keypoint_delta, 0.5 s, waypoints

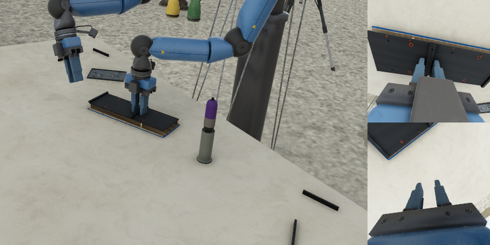R -289 580 1290, 27 89 -36, 54 -46 -71, 30. L -87 697 1340, 0 100 0, -87 0 50, 22. Base. Camera 735, 5 48 88, 100 -9 0

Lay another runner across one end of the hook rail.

R500500500 L499460436496501509503501493 B500500500
